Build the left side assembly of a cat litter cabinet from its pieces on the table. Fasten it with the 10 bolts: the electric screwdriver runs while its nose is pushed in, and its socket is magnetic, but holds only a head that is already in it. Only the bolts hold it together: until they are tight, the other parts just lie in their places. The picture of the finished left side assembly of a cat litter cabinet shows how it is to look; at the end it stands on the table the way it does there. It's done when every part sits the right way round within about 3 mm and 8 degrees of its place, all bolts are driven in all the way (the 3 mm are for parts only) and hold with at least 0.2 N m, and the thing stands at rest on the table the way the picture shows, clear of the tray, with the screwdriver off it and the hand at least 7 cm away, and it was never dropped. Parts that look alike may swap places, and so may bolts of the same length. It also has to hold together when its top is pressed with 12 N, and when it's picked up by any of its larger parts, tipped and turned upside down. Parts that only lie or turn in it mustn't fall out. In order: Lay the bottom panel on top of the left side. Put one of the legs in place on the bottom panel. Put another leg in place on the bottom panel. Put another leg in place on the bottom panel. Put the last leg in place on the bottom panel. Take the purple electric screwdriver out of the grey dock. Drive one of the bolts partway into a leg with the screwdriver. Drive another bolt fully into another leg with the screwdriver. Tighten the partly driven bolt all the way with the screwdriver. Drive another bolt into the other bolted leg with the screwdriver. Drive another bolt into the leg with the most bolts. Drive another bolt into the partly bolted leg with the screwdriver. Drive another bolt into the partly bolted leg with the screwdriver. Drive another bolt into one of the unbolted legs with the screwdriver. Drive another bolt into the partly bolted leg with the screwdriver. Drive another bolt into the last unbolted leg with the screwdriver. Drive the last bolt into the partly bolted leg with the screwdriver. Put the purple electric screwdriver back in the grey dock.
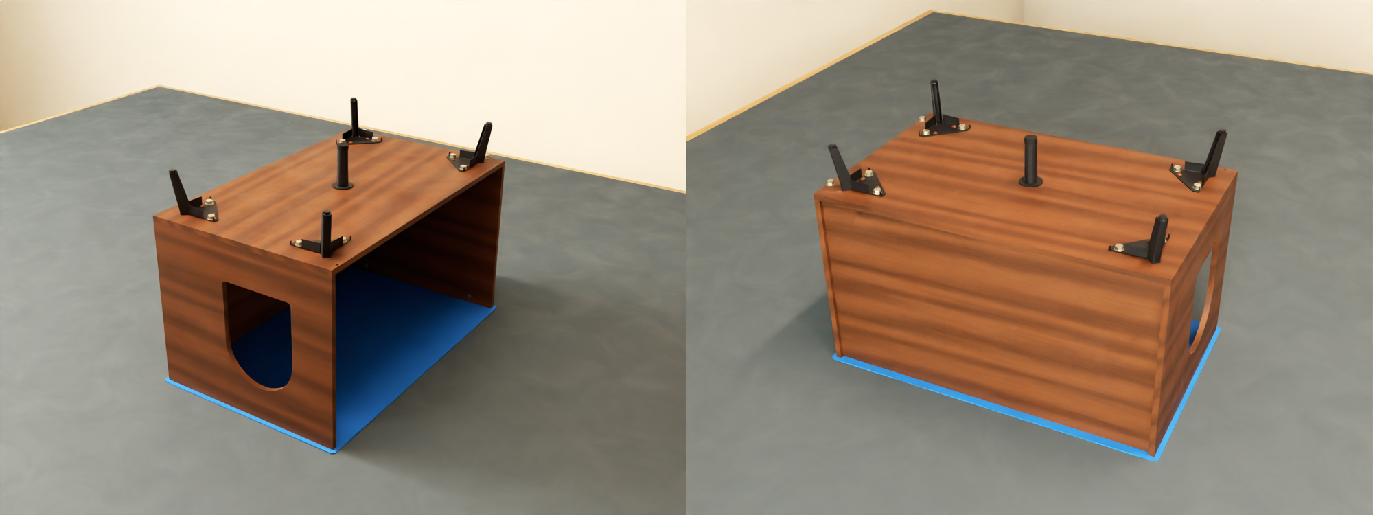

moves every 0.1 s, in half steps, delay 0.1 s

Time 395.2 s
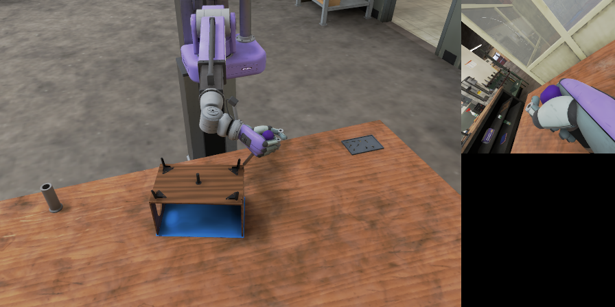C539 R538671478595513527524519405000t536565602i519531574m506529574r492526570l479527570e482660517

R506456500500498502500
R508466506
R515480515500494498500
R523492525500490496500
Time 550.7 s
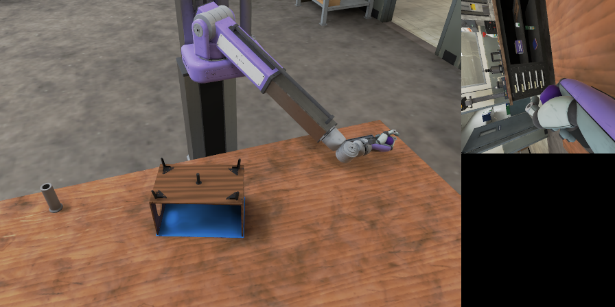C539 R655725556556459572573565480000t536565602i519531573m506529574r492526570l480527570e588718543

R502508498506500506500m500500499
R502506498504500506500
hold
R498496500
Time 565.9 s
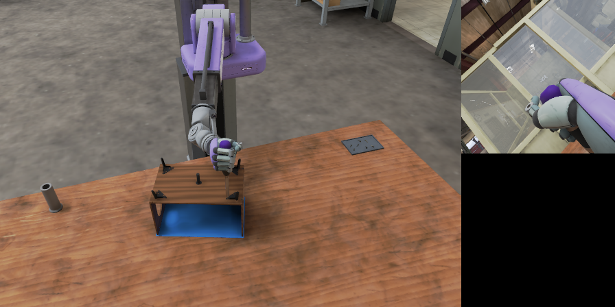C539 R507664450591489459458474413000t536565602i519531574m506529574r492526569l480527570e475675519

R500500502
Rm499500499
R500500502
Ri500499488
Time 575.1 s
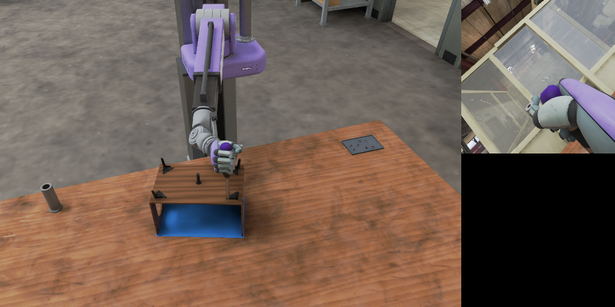C539 R508666451591489459458473414000t536565602i519532573m506529574r492526570l480527570e475677519

hold
R500506500
Rt498505497
Rm500500499
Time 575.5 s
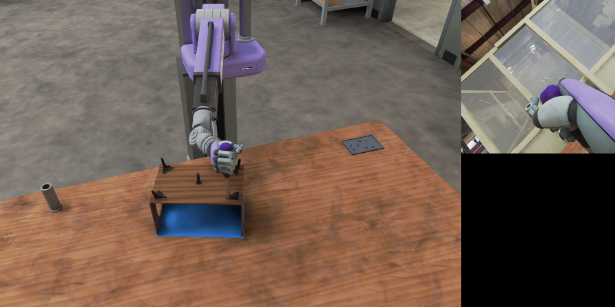C539 R508666451591489459458473414000t537565603i519531574m506529574r492526570l480527570e475677519

R498504500
hold
hold
hold
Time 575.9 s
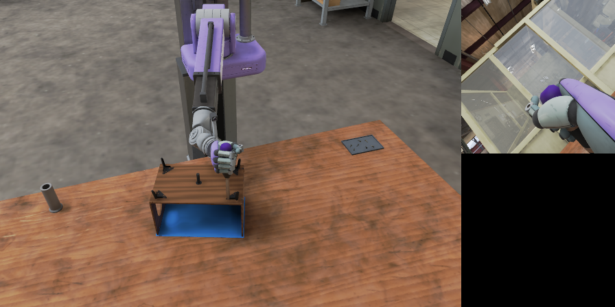C539 R508666451591489459458473413000t537565602i519531574m506529574r492526570l480527570e475677519

Ri501499488l502500482
Rt498505496r500503484
R498506500
Rl503500482
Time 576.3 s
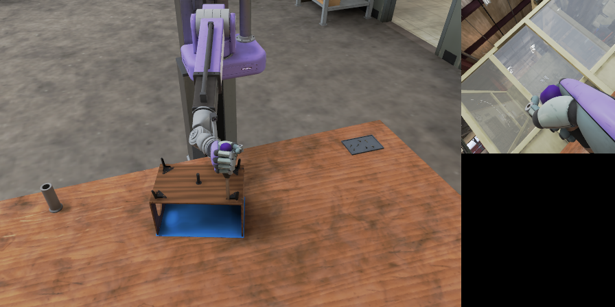C539 R508667451591489459458473413000t537566601i519531574m506529574r492526570l480527569e475677519

hold
Rm499501498
R498504502
Rt498504498
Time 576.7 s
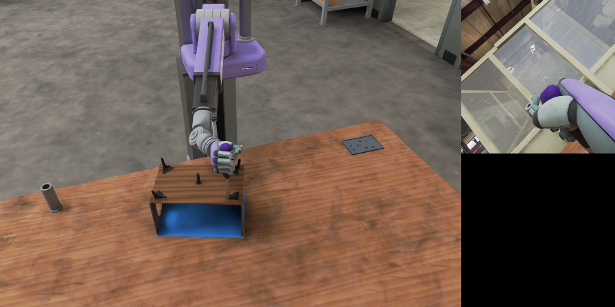C539 R508667451591489459458473413000t537566601i519531574m505529574r492526570l480527570e475677519

Rm500500499
R500506500
hold
hold
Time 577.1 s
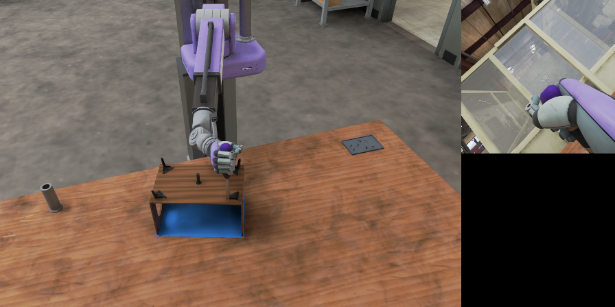C539 R508667451591489459458473414000t537566601i519531574m505529574r492526570l480527570e475677519

R498504500i500499488l503500482
Rm501500499
hold
Rt497505498r499503484
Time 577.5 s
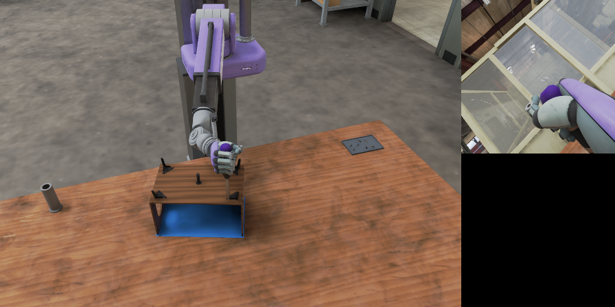C539 R508667451591489459458473414000t537566601i519531574m506529574r492526570l480527570e475677519

Rm500499499
hold
hold
hold
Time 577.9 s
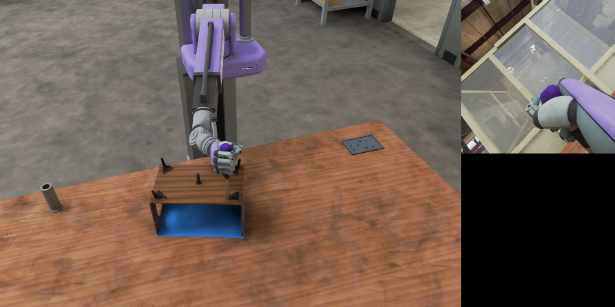C539 R508667451591489460458473413000t536565602i519531573m506528574r492526569l480527569e475677518

hold
hold
hold
Rm500500499
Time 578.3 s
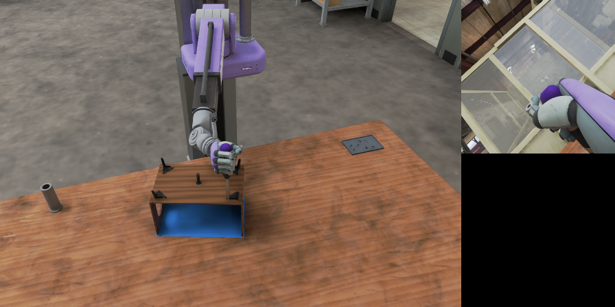C539 R508667451591489459458473413000t536565602i519531574m506528574r491526570l480527570e475677519

hold
Rr500503484
Ri501499488
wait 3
R498502500
R498498500502500498500m500501499
R498496500
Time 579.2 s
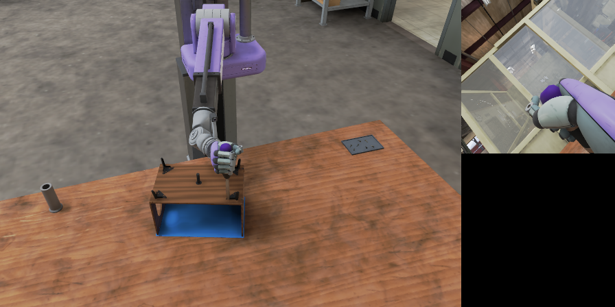C539 R508667451591489459458473413000t536565602i519531574m506529574r492526570l480527570e475677519

R498496500500500500500t498505497
R498498502
hold
hold
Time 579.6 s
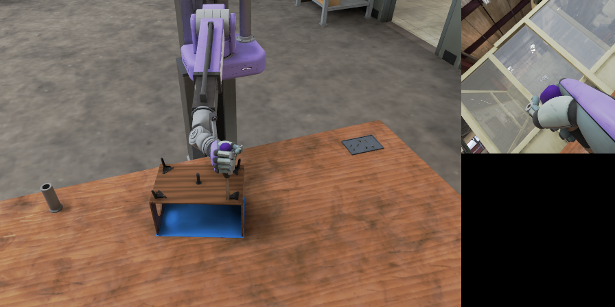C539 R508666451591489459458473413000t536565602i519531574m506529574r492526570l480527570e475677519

R498502502
R498504502500500498500m500500499
R500508500
hold
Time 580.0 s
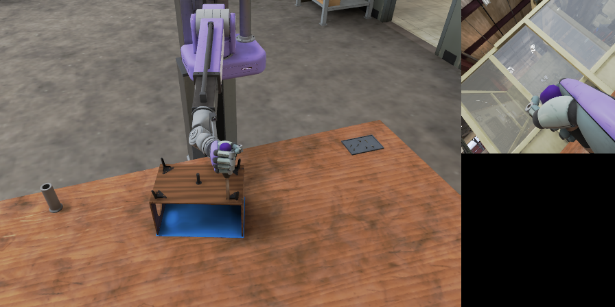C539 R507666451591488460458473413000t536565602i519531574m506529574r492526570l480527569e475677518

Rm500499499
R500504500
hold
hold
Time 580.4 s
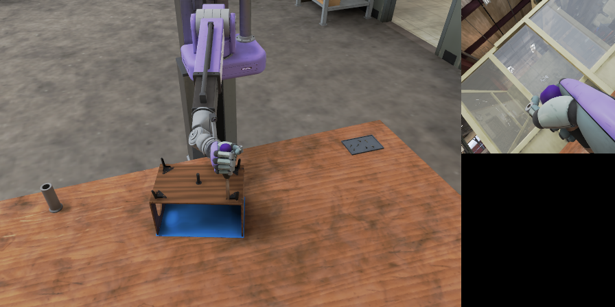C539 R508667451591489460458473413000t536565602i519531574m506529574r492526570l480527570e475677518

hold
R498502500
R498498500
R498496500r499503484
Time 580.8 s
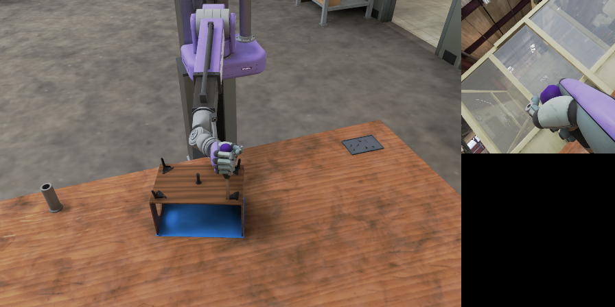C539 R508667451591489460458473413000t536565602i519531574m506529574r492526570l480527570e475677518

R498496502500500500500
hold
Rm499500498
hold
